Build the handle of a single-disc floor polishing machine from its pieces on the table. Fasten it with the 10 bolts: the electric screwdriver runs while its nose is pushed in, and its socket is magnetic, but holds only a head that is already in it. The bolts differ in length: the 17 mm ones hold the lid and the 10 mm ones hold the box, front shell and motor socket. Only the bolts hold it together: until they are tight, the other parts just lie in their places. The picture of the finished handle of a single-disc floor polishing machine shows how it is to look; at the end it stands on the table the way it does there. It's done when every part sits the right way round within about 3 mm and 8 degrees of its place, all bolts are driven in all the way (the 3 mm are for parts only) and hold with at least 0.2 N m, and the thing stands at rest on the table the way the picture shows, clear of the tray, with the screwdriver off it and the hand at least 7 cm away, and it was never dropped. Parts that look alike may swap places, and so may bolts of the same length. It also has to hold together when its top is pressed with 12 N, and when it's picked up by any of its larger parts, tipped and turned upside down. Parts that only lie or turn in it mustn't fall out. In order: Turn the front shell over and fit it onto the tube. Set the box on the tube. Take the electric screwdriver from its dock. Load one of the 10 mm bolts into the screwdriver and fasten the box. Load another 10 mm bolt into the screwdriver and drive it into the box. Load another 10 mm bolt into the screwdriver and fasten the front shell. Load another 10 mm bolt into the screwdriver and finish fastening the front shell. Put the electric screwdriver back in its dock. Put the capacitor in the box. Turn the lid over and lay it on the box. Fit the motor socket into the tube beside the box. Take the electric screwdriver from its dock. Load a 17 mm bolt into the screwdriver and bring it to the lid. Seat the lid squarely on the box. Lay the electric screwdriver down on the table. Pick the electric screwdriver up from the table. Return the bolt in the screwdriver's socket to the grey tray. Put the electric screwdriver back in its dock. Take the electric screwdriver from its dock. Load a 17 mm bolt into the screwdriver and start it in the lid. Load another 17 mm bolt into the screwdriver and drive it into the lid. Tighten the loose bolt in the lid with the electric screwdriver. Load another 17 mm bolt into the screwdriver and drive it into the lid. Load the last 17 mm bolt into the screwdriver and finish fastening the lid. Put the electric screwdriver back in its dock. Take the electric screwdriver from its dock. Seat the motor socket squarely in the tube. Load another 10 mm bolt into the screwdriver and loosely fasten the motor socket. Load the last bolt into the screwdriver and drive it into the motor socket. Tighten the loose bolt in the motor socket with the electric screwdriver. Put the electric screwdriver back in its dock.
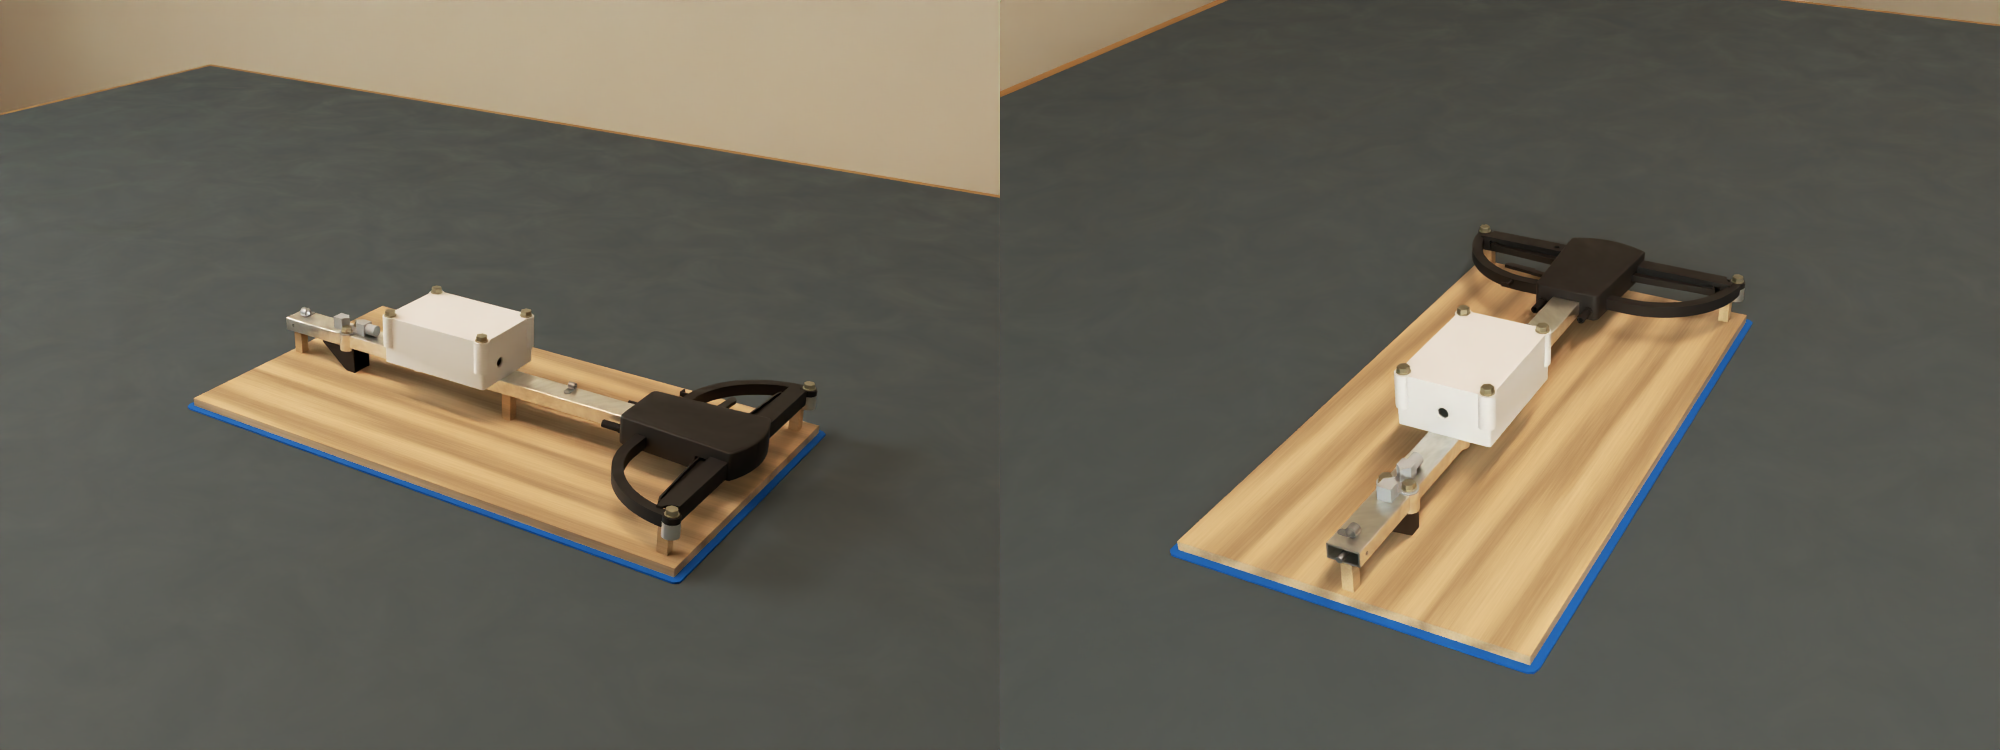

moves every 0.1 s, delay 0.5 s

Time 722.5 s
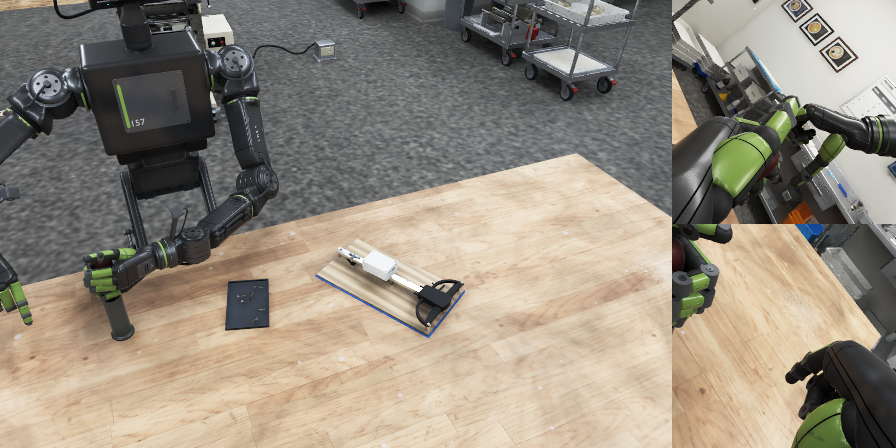C538 R351687423500600500574500433057t515498625i515596626m506543574r490541566l478539559e289670490 L374681448401491505504504600000t565404580i522443589m505446588r488446587l469437588e450697541

L500466500i500502497m500502497l500502499
L501466500i500502497m500502497r500502497
L501465500m500501497
L501464501i500502497m500501497r500501497l500501499
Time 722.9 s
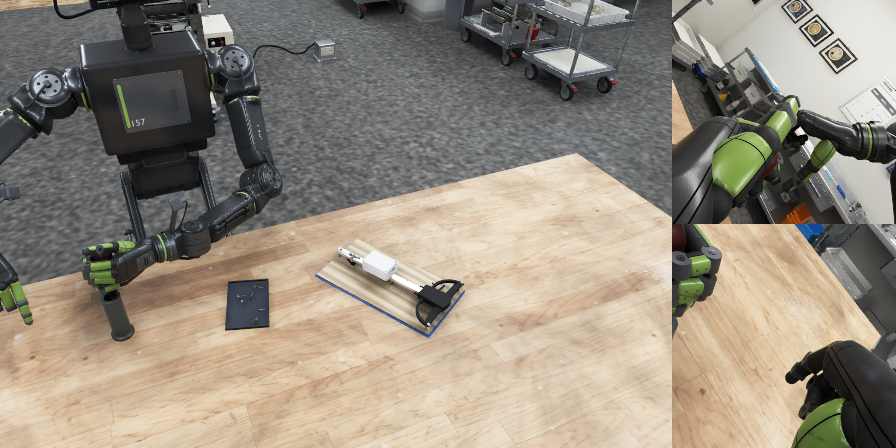C538 R351687423500600500574500433057t515498625i515596626m506543574r490541566l478539559e289670490 L375673448401490504504504600000t565404579i522444588m505449586r488449586l470438587e454694539

L501466502m500501497r500501497l500501499
L501468502i500502497m500501497r500501497e512474489
L501475502m500501497r500501497l500501499
L501481502499500499500i500502497m500501497r500501497
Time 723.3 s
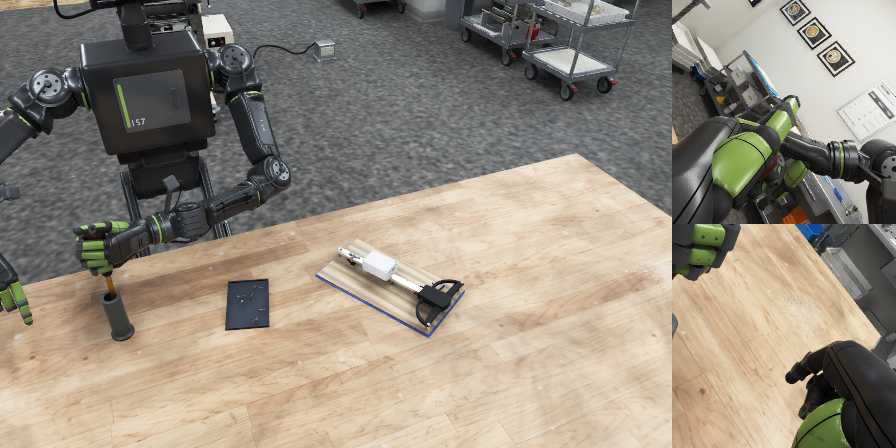C538 R351687423500600500574500433057t515498625i515596626m506543574r490541566l478539559e289670490 L375661448401490504504504600000t565404579i522446587m505451585r488451584l469440586e460686534

L501489501m500501496r500501497l500501499
Lr500501497l500501499
Li500502497m500501496r500501497
Lr500501497l500501499
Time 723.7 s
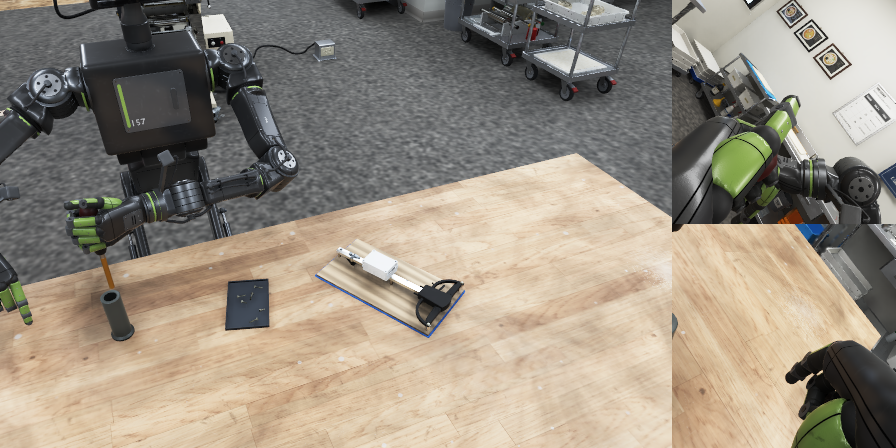C538 R351687423500600500574500433057t515498625i515596626m506543574r490541566l478539559e289670490 L375648448401491504503504600000t565405579i522448586m505453584r488452583l469440585e465676530

Lm500501496r500501497
Li500502497r500501497
L500498502m500501496r500501497l501501499
Lr500501497
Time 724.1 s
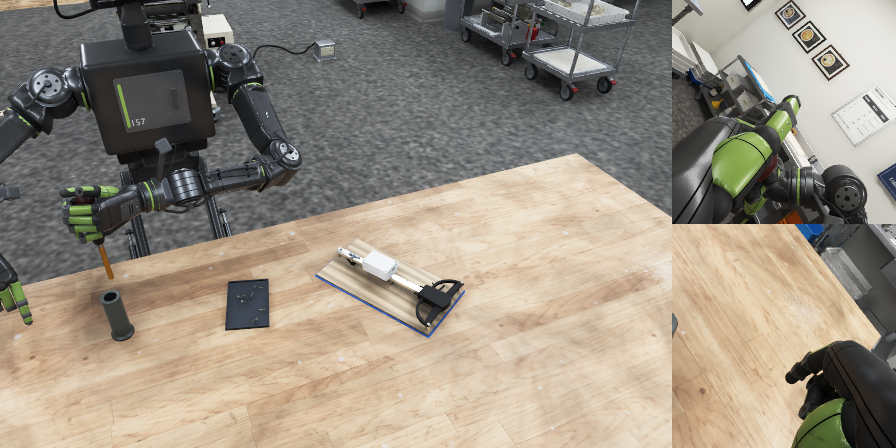C538 R351687423500600500574500433057t515498625i515596626m506543574r490541566l478539559e289670490 L375645448400491504504504600000t566405579i522449585m505454582r488454581l469441584e466674529

Li500502497m500501496r500501497l500501499
Ll500501499
Lm500501496r500501497
Li500501497l500501499
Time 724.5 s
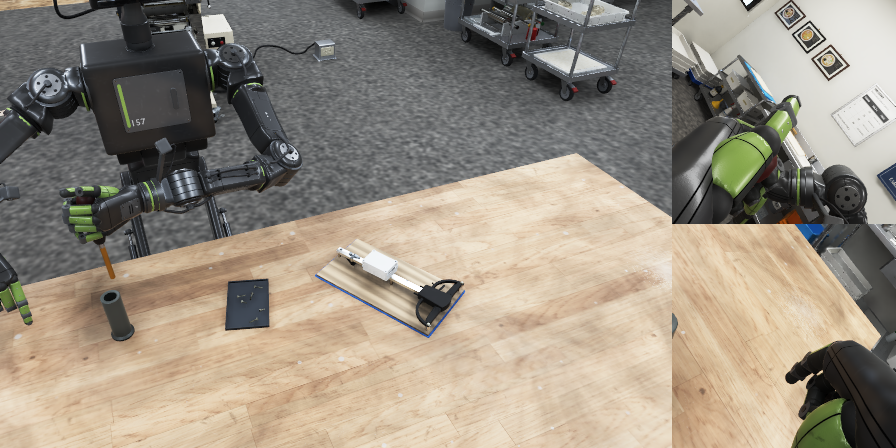C538 R351687423500600500574500433057t515498625i515596626m506543574r490541566l478539559e289670490 L375645448400491504503504600000t566405580i522450585m505455581r489456580l469442583e466674529

Lm500501496r500501497l500501499
Li500501497
Lr500501497l500501499
Li500501497m500501496
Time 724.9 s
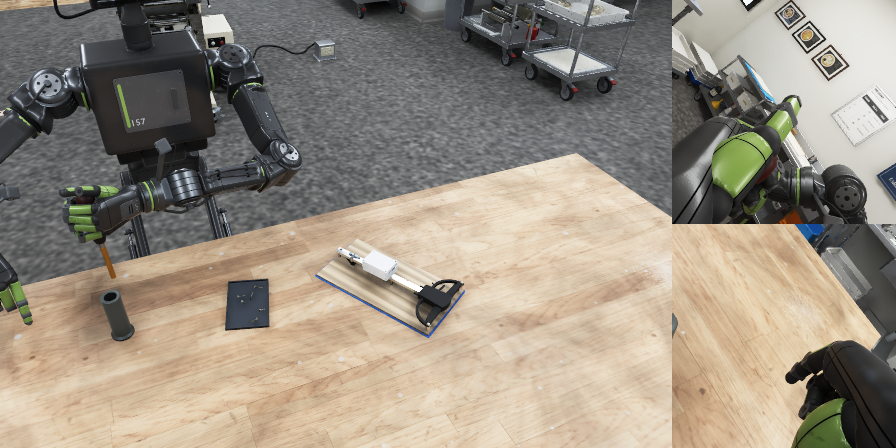C538 R351687423500600500574500433057t515498625i515596626m506543574r490541566l478539559e289670490 L375644448400491504503504600000t566405580i522452584m505457580r489457579l470443582e466674529

Ll500501499
Li500501497r500501497
Lm500501496l500501499
hold
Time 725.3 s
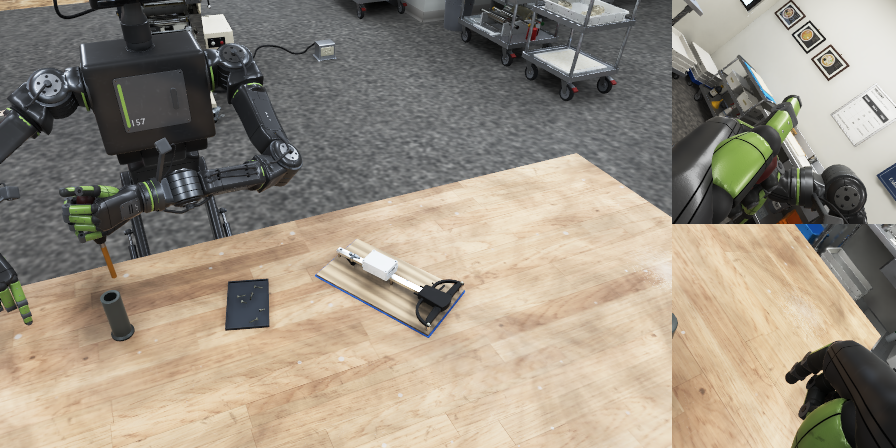C538 R351687423500600500574500433057t515498625i515596626m506543574r490541566l478539559e289670490 L375644448400491504503504600000t566405580i522452584m505458579r489458578l470444581e466674529

Li500501497r500501497
Lm500501496l500501499
hold
Li500501496r500501497
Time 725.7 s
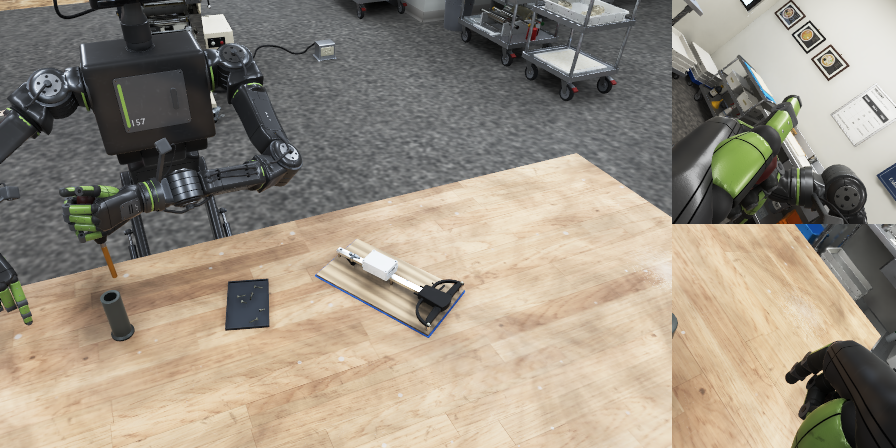C538 R351687423500600500574500433057t515498625i515596626m506543574r490541566l478539559e289670490 L375644448400491504503504600000t566405580i522453583m505459579r489459577l470445580e466674529

Lm500500496
Ll501501499
Li500501496m500500496r500501497
hold
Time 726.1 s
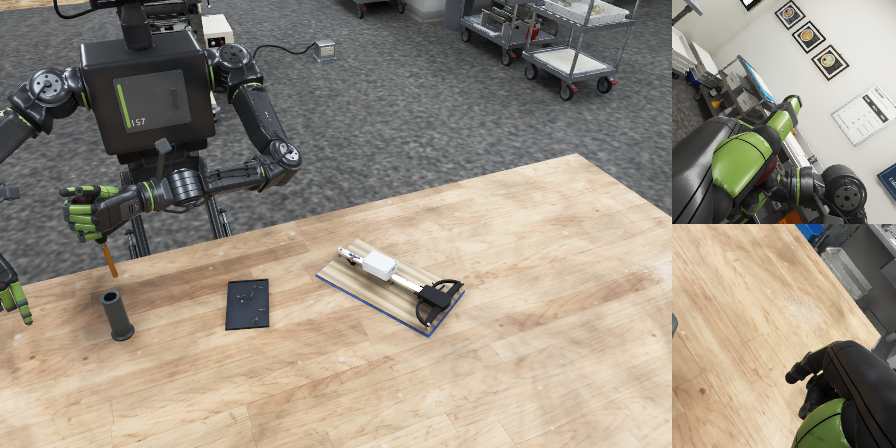C538 R351687423500600500574500433057t515498625i515596626m506543574r490541566l478539559e289670490 L375645448400491504503504600000t566405580i522453583m505460578r489460577l470446580e466674529

Ll500501499
Lm500500496r500501497
hold
Li500501496l500501499
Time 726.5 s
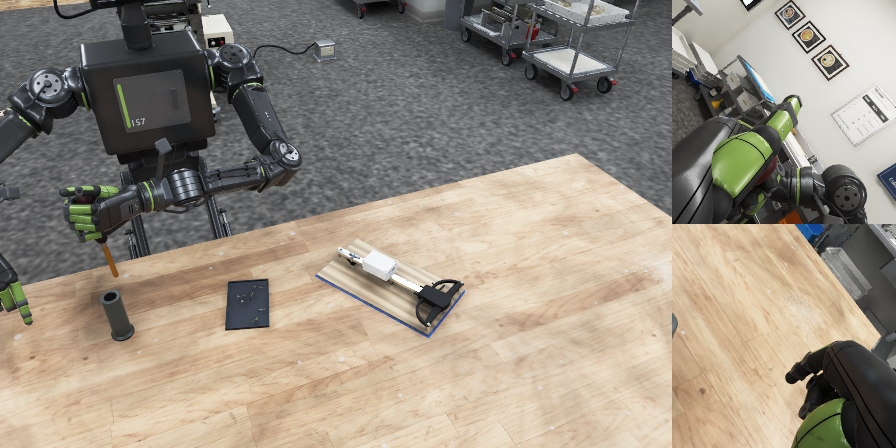C538 R351687423500600500574500433057t515498625i515596626m506543574r490541566l478539559e289670490 L375644448400491504503504600000t566405580i522454583m505460577r489461576l471447580e466674529

Lm500500496r500501497
hold
Ll500501499
Lm500500496r500500497
hold
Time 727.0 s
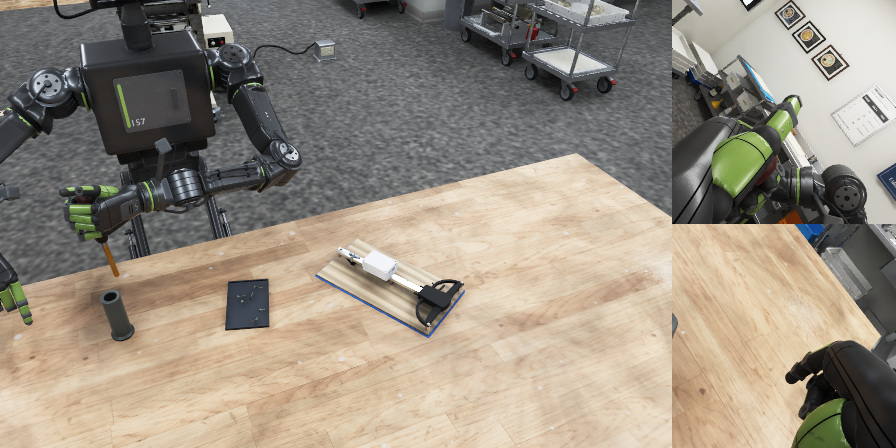C538 R351687423500600500574500433057t515498625i515596626m506543574r490541566l478539559e289670490 L375644448400491504503504600000t566405580i522454582m505460577r489462575l471447579e466674529

Ll500501499
Li500501496
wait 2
Lm500500496
hold
B500503500
B500510500
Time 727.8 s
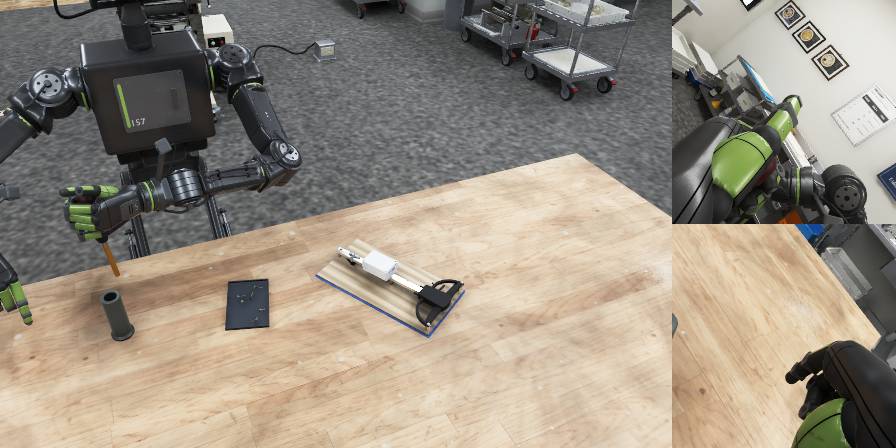C538 R351687423500600500574500433057t515498625i515596626m506543574r490541566l478539559e289670490 L375644448400491504503504600000t566405580i522455582m505461577r489462575l470449579e466674529

B500521500
B500532499
B500543499
B500551500
B500558500
B500563499
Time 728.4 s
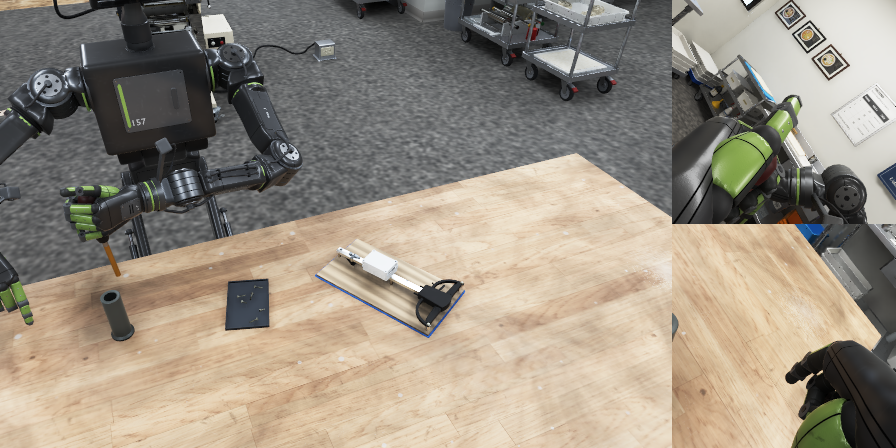C538 R353687424501600500574500433057t515498625i515596626m506543574r490541566l478539559e293670492 L376645449400491504504504600000t566405580i522455582m505461576r489462575l470449579e470674531

B499566499
B499567499
B500566499
B500564499
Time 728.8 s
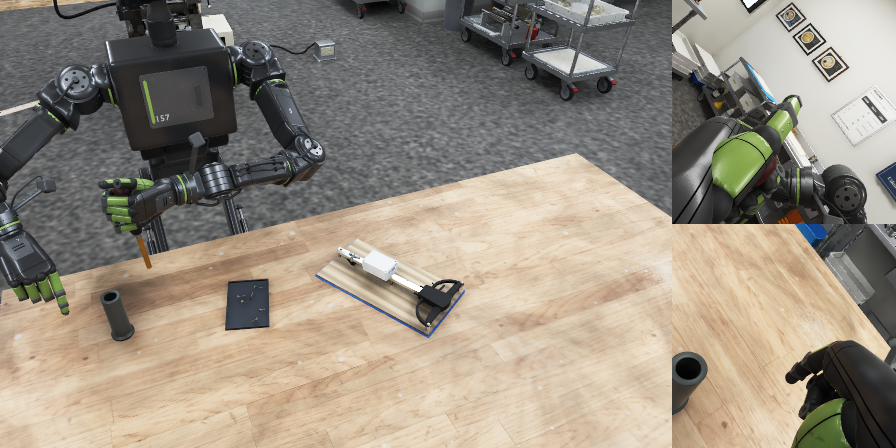C538 R372687432500600500574500433057t515498625i515596626m506543574r490541566l478539559e312670500 L395644456401491504504504600000t566405580i522455582m505461576r489462575l470449579e490674539

B500558499
B500552499
B500543500
B500534500
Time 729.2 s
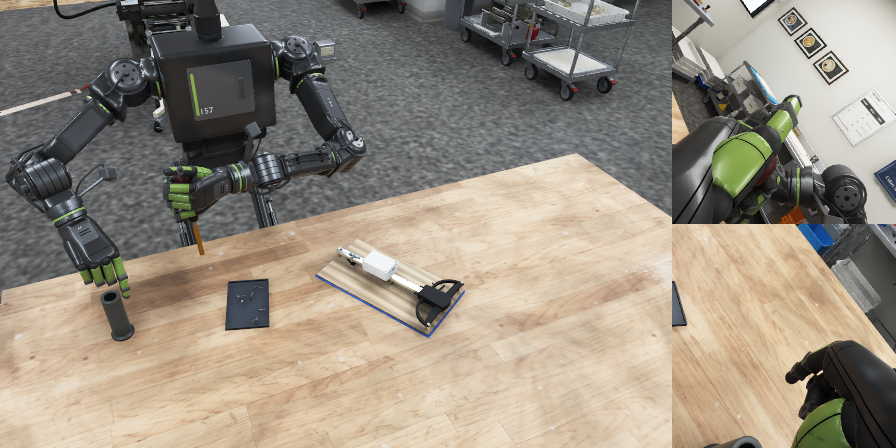C538 R400686444500600500574500432057t515498625i515596626m506543574r490541566l478539559e338670512 L424644469401491504504505600000t566405580i522455582m505461576r489462575l470449579e515674550

B500523500
B500512499
hold
hold
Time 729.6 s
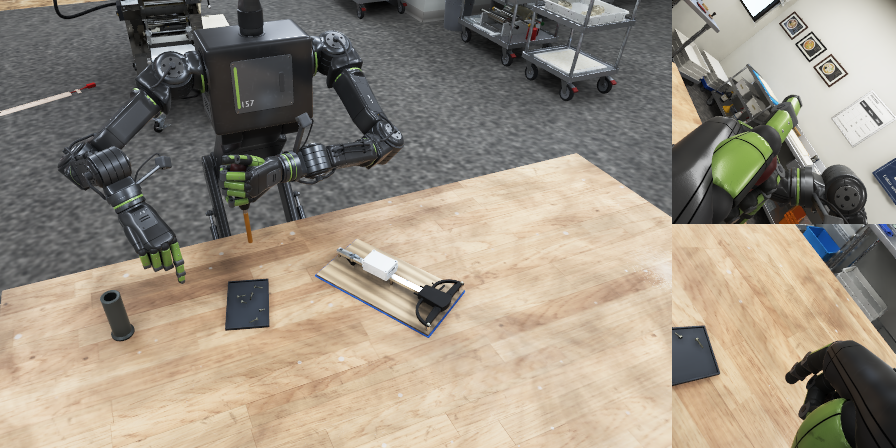C538 R421687453500600500574500432057t515498625i515596626m506543574r490541566l478539559e359670520 L445644478401491505504505600000t566405580i522455582m505461576r489462575l470449579e536674558

hold
hold
hold
hold
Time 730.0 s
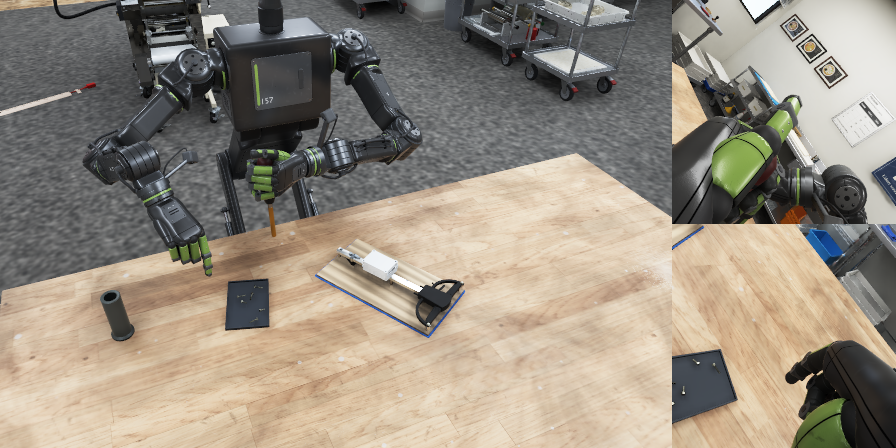C538 R427687455500600500574500432057t515498625i515596626m506543574r490541566l478539559e365670523 L451644480401491505504505600000t566405580i522455582m505461576r489462575l470449579e542674560

hold
hold
hold
hold
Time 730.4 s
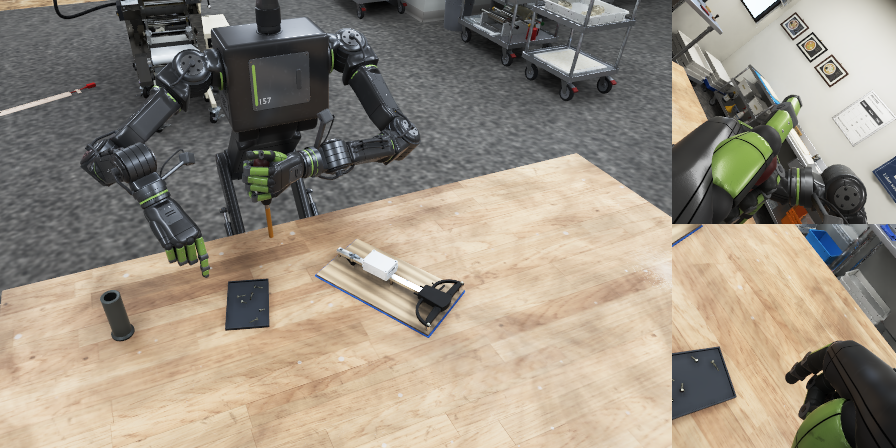C538 R426687455500600500574500432057t515498625i515596626m506543574r490541566l478539559e364670523 L450644480401491505504504600000t566405580i522455582m505461576r489462575l470449579e542674560

hold
Rt500499500i500501500
Rt500497500i500504500
Rt500494499i500506499
